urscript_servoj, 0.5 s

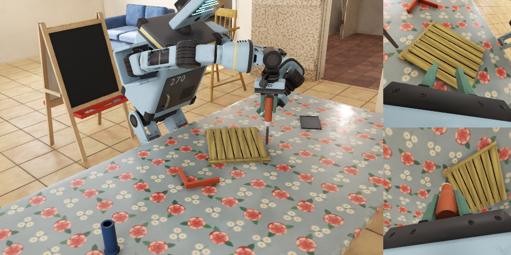R joints 136 1 -113 49 -62 85 103, 630 -41 228, -1 0 -100, -86 -50 0, 34. L joints 102 36 -79 84 -57 74 -75, 513 82 138, -31 -67 -67, -91 42 0, 40. Torso joints 389. Base. Camera 1414 -1212 810, -66 62 -43, 70 71 -4
servoj([2.3673, 0.0261, -1.9697, 0.8625, -1.0806, 1.4869, 1.7943]) # right
rq_move(176) # right
servoj([1.7802, 0.6306, -1.3736, 1.4596, -1.0000, 1.2958, -1.3078]) # left
rq_move(162) # left
set_torso([0.389])
set_base([0.000, 0.000, 0.0000])

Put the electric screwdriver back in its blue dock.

servoj([2.3990, 0.1147, -1.9763, 0.9588, -1.0825, 1.4797, 1.8475]) # right
rq_move(255) # right
servoj([1.7804, 0.6305, -1.3738, 1.4611, -1.0006, 1.2949, -1.3066]) # left
